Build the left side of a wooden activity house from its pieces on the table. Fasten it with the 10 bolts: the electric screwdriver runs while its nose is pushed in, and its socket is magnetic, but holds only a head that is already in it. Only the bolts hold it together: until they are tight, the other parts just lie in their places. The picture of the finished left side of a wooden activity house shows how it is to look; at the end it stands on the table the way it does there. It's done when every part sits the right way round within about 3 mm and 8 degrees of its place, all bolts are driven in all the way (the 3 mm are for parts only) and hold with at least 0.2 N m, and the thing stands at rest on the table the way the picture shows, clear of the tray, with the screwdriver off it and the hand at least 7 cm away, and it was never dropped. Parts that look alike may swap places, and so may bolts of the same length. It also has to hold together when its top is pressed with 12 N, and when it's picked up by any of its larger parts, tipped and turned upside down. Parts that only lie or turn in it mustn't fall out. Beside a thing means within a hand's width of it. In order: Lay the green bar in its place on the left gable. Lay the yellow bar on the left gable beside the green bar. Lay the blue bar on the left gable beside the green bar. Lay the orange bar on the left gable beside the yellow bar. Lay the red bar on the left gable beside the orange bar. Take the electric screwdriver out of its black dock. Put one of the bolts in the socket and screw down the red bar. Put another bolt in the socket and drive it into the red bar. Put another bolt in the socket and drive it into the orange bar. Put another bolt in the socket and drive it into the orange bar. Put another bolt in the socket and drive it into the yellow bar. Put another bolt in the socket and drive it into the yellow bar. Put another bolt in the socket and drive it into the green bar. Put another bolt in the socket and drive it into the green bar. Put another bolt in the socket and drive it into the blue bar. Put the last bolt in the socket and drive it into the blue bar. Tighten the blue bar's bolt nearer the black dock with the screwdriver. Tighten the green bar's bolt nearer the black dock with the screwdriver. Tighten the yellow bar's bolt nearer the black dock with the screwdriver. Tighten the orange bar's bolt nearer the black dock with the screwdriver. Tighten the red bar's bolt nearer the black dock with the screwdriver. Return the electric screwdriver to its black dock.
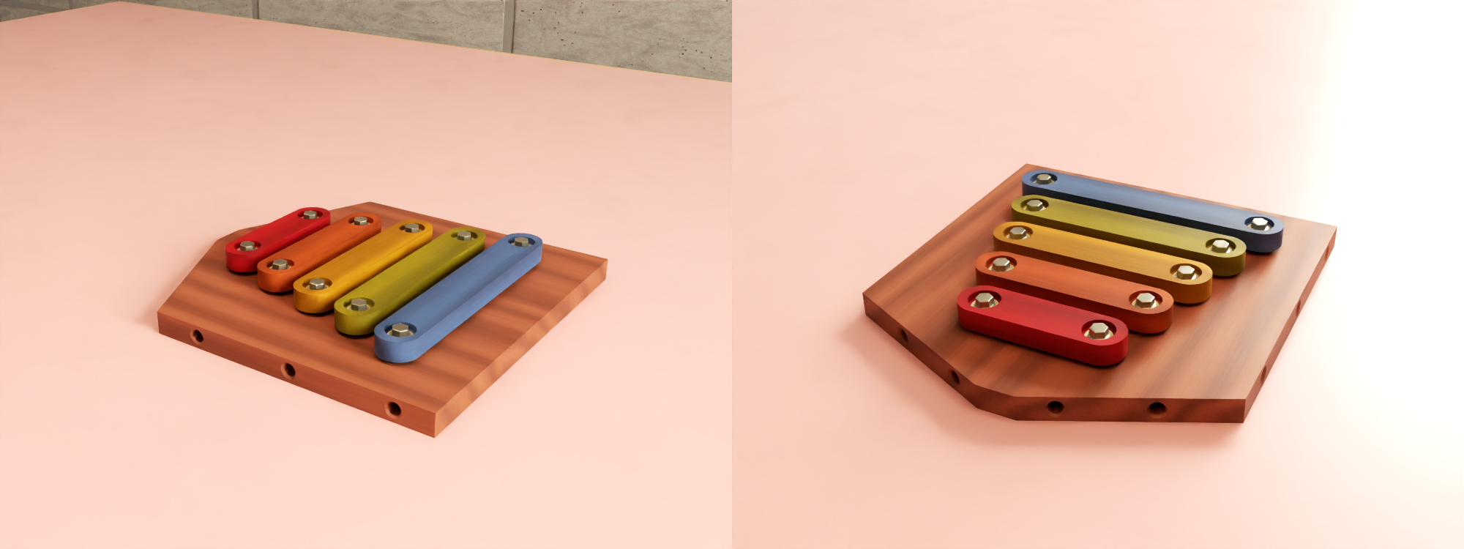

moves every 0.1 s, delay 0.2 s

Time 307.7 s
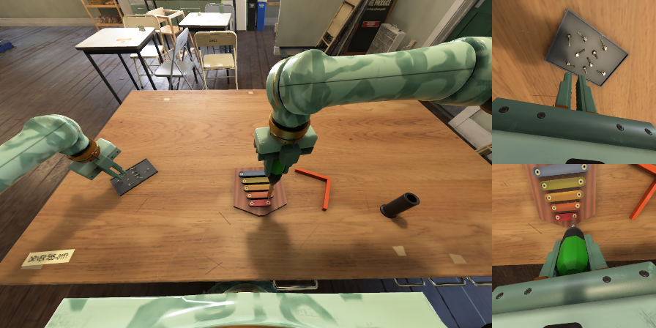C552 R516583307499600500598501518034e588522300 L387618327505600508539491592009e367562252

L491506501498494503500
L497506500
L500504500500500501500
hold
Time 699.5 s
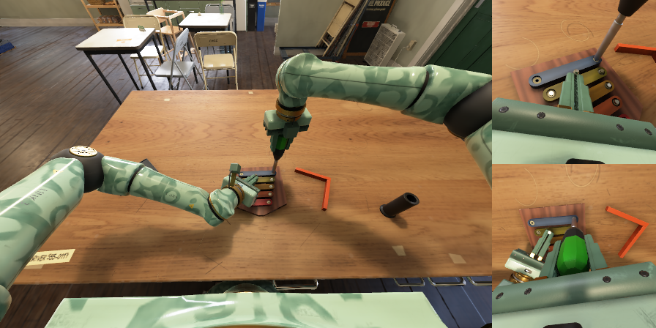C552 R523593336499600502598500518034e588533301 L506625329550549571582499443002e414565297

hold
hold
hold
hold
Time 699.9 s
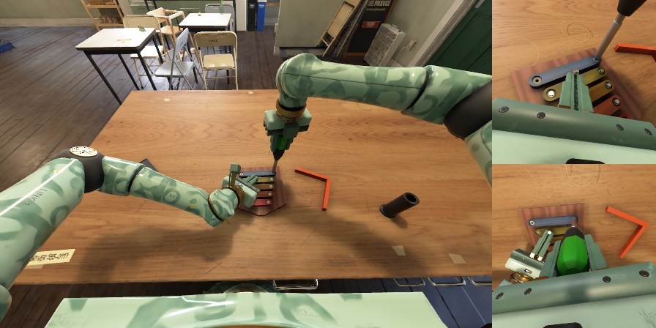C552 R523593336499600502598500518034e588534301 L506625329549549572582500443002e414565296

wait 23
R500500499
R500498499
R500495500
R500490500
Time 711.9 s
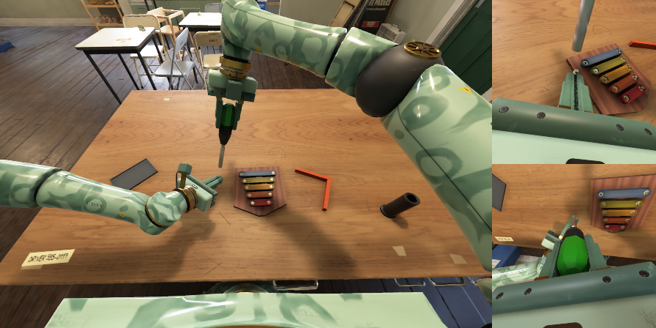C552 R483573337480593471596526515034e550527306 L475615322549550571582500443002e385553284

R500508492
R500508493
R500507495
R499505496
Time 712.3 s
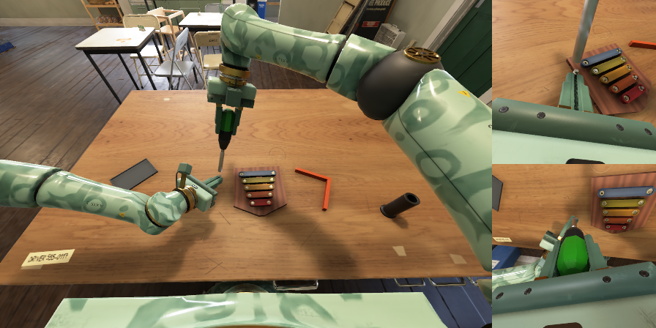C552 R483577335479593471596526515034e552529307 L475615322549550571582500443002e385553284

R499504497 L500499499
R499504497
R499505497
R499506497
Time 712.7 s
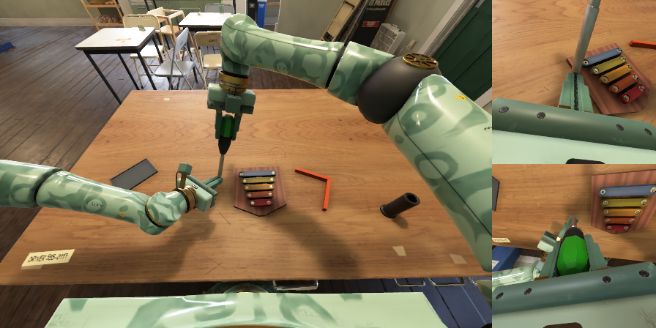C552 R482579333479593471596526515034e553530307 L475616322549550571582500443002e385553284

R499506497
R498506497
R498505497 L501495501
hold
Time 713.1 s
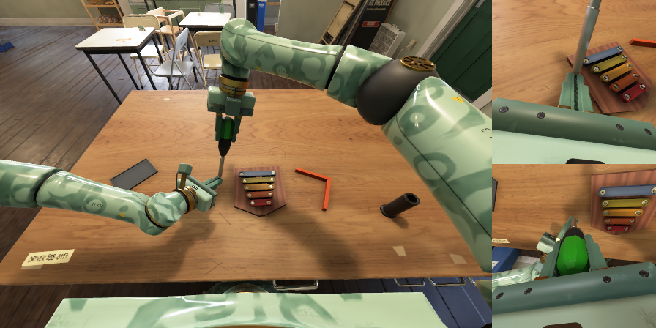C552 R482581333480593470596525515034e553531307 L475616322549551571582500443002e385553284

R499501498
R500500499
R500498500
R500497500
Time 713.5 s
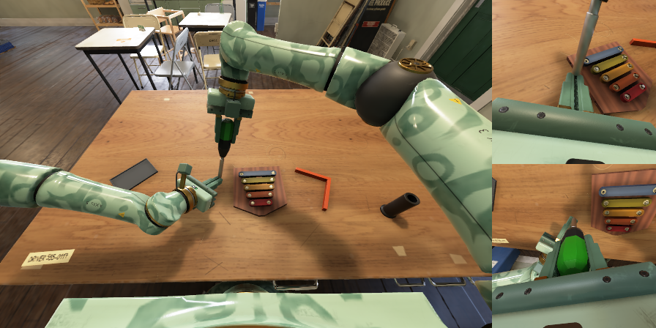C552 R482582332480593470596525515034e552532307 L475616322549551571582500443002e385553284

R500497500
R500498499
R500498499
hold
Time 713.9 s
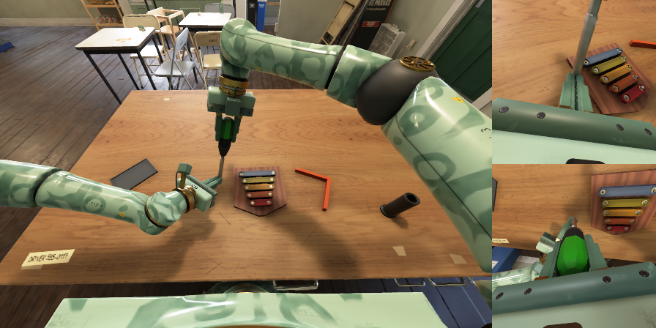C552 R482581333480593470596525515034e553531307 L475615322549550571582500443001e385553284

hold
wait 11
L501500500500500500514
L501500500500500500512
hold
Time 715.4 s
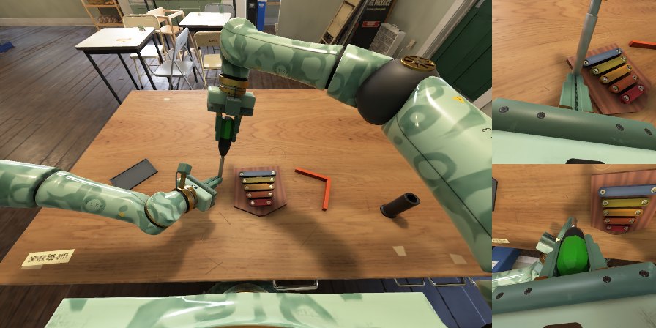C552 R482581333480593471596525515034e553531307 L475615322549550571582500443001e385553284

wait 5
R500497500
R501494501
R502490502 L499498498
R504485504501500499500 L496497494e497496498
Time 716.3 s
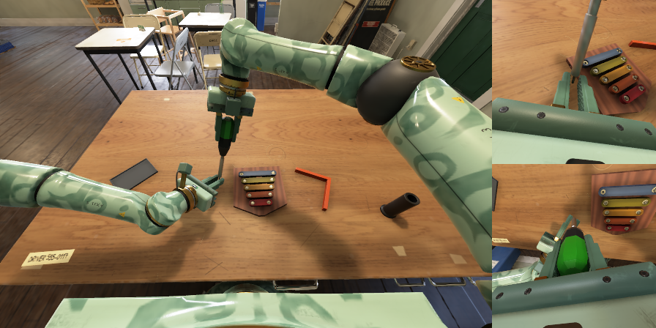C552 R482581333480593470596526515034e553531307 L475615322549550571582500443013e385553284

R507484505503500498500 L493495489
R512489503509500494500 L489492483
R517499501515500491500 L487492481e482501481
R520506500519500489500 L489492483
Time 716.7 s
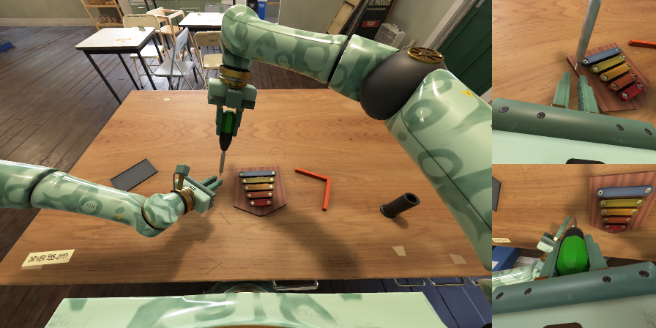C552 R484576335481594472596524515034e553528307 L474614320549550571582500443013e384552283

R519510499517500489500 L493495488
R513510499512500492500 L496497494e494502492
R507508499506500495500 L499499498
R503506499
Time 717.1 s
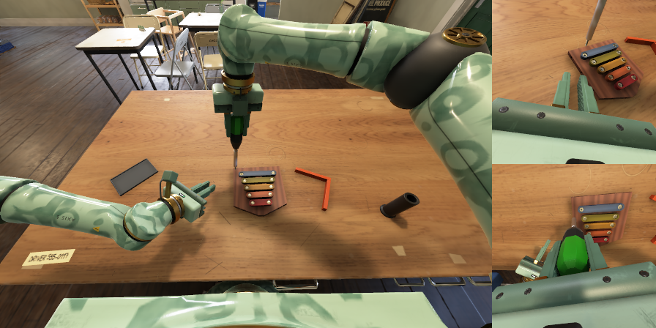C552 R491578335495600496598506518034e560523306 L469612314549550571583500443013e378552277

R501504499
R500503499
R500501499
hold
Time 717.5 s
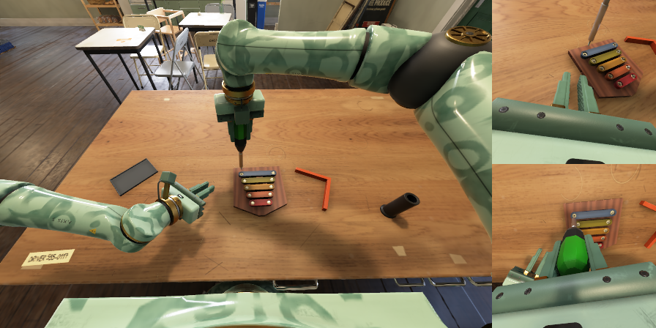C552 R493582335500600501598500519034e560523306 L469611313549550571582500443013e377552275

hold
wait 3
R500499499501500500500
hold
hold
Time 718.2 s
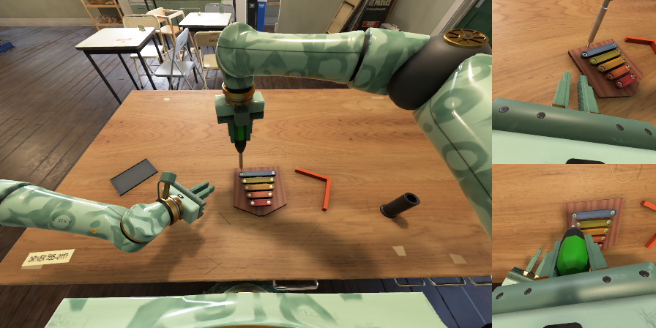C552 R493582335500600501598500519034e560524306 L469611313549550571582500443013e377552275

hold
hold
hold
hold
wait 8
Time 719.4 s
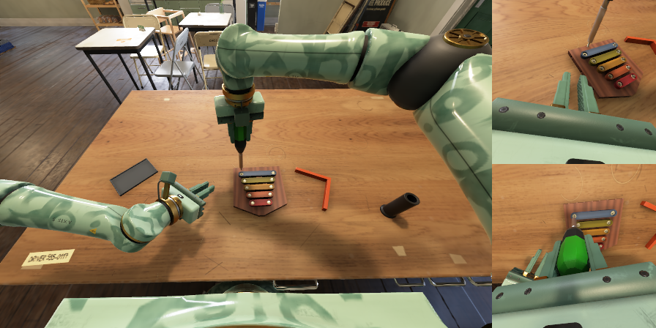C552 R493583335500600502598500519034e560524306 L469611313549550571582500443013e377552275

hold
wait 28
R500500499
R501504499
R501509499
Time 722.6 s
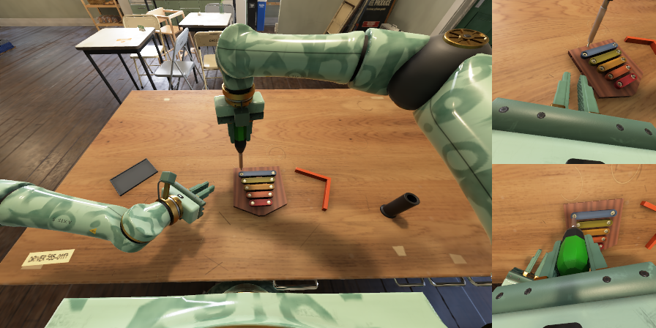C552 R493583335500600502598500519034e560524306 L469611313549550571582500443013e377552275

R501512499
R500511499
R500509499
R500505499
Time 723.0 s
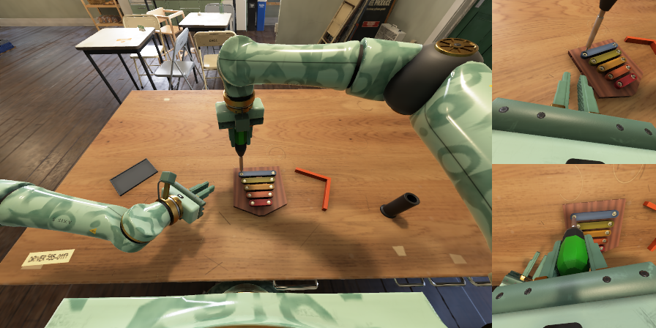C552 R493587335500600502598500519034e561526307 L469611313549550571582500443013e377552275

R500503499
R500500500
hold
R500498500
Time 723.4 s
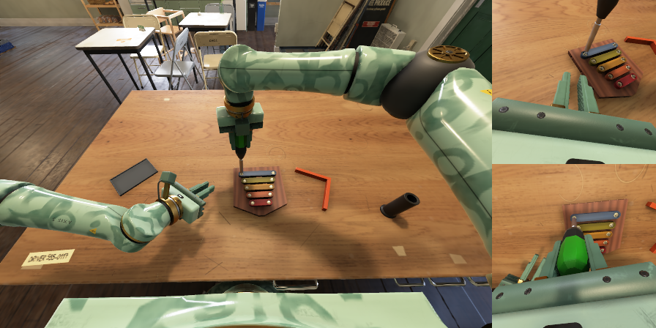C552 R493590335500600502598500519034e561528307 L469611313549550571582500443013e377552275

R499498499
R499499498
R500499497
R501498498
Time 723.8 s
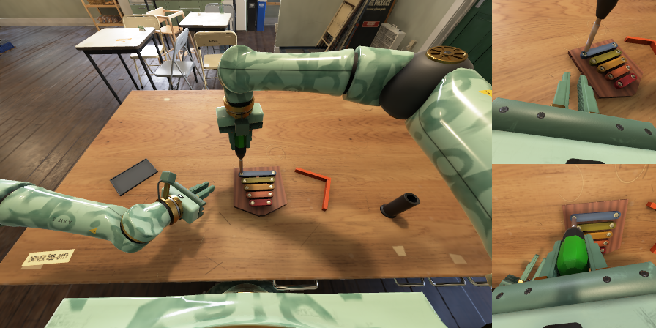C552 R493590335500600502598500519034e560528307 L469611313549550571582500443013e377552275

R502498499
R502498500
R501499501
R499499501
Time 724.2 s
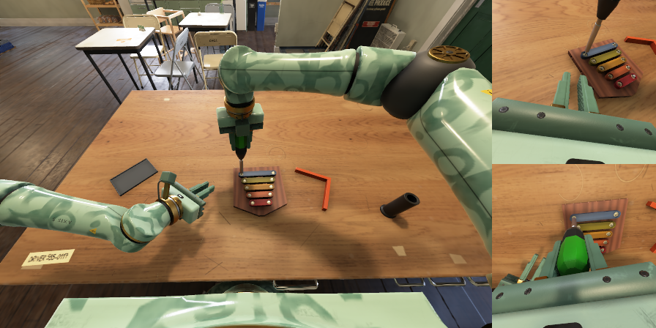C552 R493590334499600502598500519034e561528307 L469611313549550571582500443013e377552275

R499500499
hold
hold
hold
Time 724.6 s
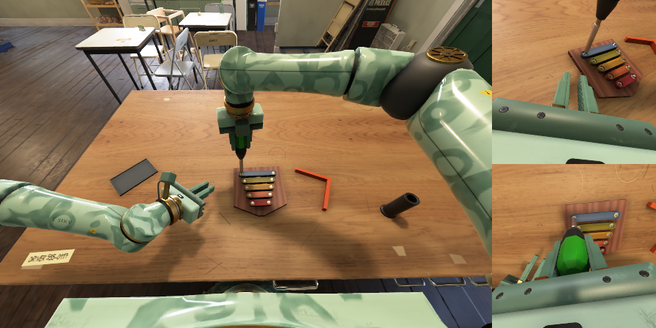C552 R493590334500600502598500519034e561528307 L469611313549550571582500443013e377552275

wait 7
R500499499
R500500499
R500502499
R500503499e500507500
R500503499
R500501499
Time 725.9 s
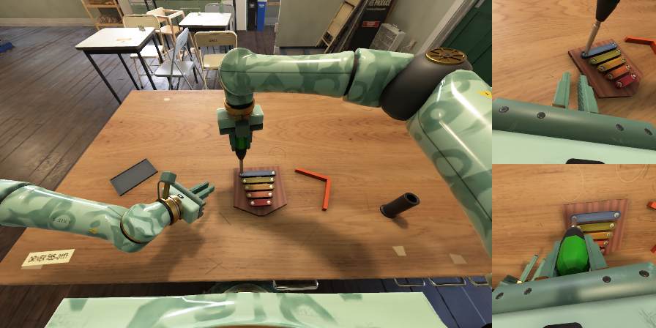C552 R493591334500600502598500519034e561529307 L469611313549550571582500443013e377552275

R500500499
hold
hold
hold
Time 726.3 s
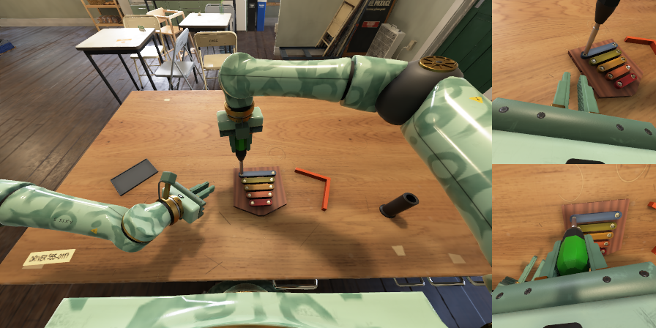C552 R493592335500600502598500519034e561531307 L469612313549550571582500443013e377552276

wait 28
L501500500500500500487
R500501499 L505500500
R500502499 L512501500
R500503500 L525502500
R500504500 L537503501
L545503501
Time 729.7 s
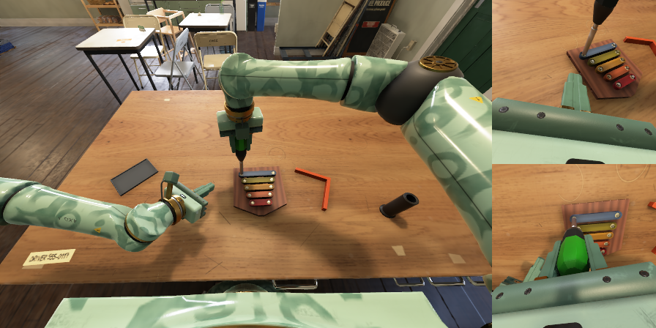C552 R493593335500600502598500519034e561531307 L471612314549550571582500443000e379554277

R501503500 L548504501
R500502500 L545505503e544520523
L542507505
R499502500 L533510510
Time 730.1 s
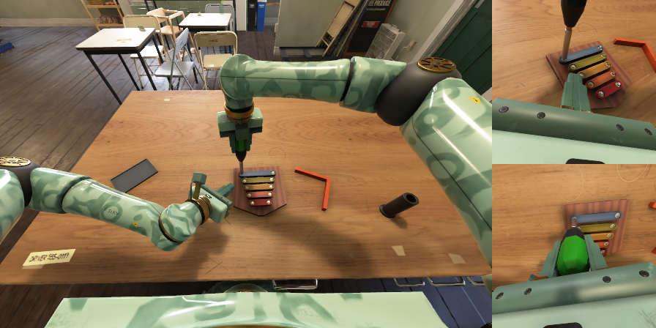C552 R493593335500600502598500519034e561532307 L488614314549550571582500443000e394563288

R499502499 L524514513
L515515513
R500502498 L509515511
R501502499 L505513508
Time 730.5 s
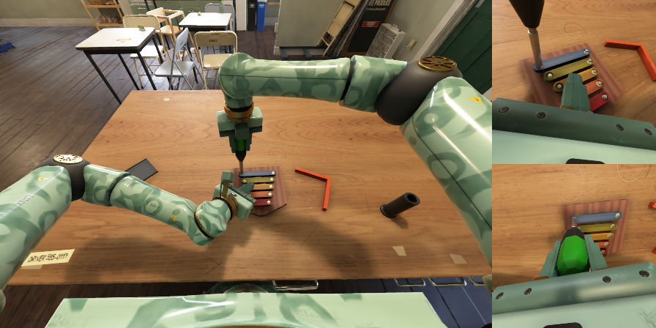C552 R493593334500600502598500519034e560531307 L503618318549550571583500444000e409568293

L503510504
R501502500 L501508501
R501502500 L500506500
L500504500
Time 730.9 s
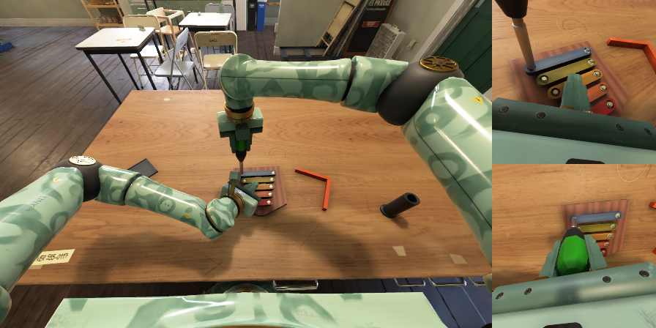C552 R493593334500600502598500519034e561531307 L506623321549550571582500443000e412570293

R500501501 L500503500
R500502500
hold
hold
